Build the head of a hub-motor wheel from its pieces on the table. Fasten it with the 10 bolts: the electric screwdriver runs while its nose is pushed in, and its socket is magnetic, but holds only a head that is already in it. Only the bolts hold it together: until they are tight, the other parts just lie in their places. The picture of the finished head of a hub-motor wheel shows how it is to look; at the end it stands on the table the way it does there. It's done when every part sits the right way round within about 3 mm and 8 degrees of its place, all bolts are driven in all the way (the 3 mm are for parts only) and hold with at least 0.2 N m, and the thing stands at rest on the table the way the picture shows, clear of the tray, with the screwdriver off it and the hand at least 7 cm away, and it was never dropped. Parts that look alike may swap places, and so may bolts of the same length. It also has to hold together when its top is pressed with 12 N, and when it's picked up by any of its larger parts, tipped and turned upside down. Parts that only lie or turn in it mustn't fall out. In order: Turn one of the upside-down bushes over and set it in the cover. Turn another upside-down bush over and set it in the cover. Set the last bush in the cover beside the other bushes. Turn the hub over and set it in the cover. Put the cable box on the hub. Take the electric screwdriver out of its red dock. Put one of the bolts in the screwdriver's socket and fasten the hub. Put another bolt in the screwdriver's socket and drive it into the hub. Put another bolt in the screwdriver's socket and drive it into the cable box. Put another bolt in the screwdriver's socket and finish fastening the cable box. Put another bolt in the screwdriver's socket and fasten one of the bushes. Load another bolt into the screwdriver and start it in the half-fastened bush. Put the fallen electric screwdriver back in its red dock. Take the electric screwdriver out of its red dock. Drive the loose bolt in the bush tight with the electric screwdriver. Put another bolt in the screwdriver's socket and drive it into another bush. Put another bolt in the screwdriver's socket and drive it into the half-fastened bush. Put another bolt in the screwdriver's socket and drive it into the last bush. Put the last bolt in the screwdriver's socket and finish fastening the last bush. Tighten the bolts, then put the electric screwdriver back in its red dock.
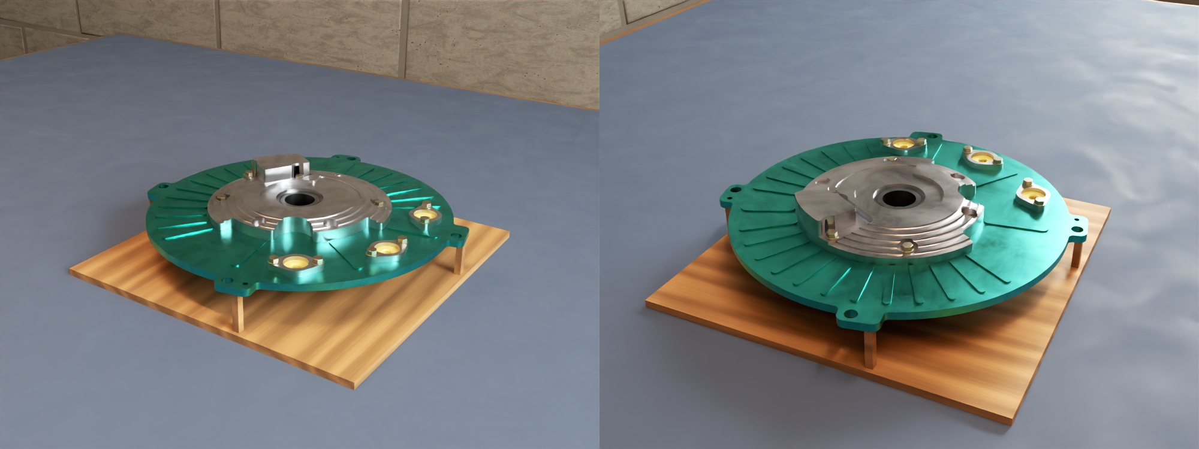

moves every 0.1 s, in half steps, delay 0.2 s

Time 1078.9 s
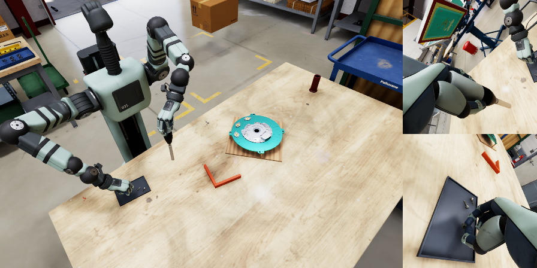C546 R396744397498600500599502510000t511535591i516544592m506537558r492534551e322648405 L454669417497598480549519585027t512481604i519441605m505442605r491464547e445609508

hold
hold
R501502503
R502504501
R500506500
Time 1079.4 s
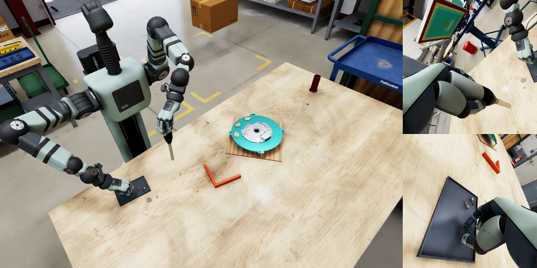C546 R396744397498600500599502510000t510535591i516544592m506537558r492534551e322648405 L454669417497598480549519585027t512481604i519441605m505442605r491464547e445609508

R499508502501500498500
R501508504
R501508504
R501508503
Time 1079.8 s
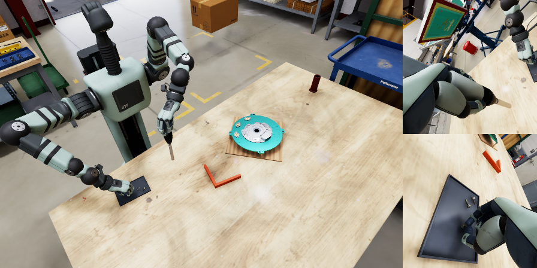C546 R396746397499600501599501510000t510535591i516544592m506537558r492534551e322650404 L454669417497598480549519585027t512481604i519441605m505442605r491464547e445609508

R500506500
hold
R499500502
hold
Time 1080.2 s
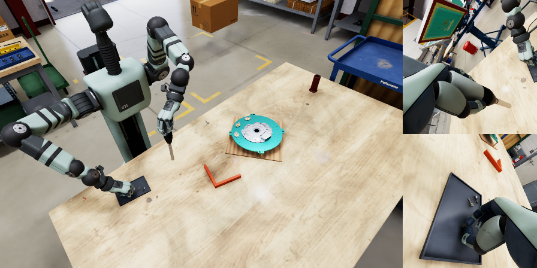C546 R397748397499600500599501510000t510535591i516544592m506537558r492534551e323650403 L454669417497598480549519585027t512481604i519441605m505442605r491464547e445609508

hold
Rt502504498i501496497
Rt501501499i500498499
Rt500499500i500501500
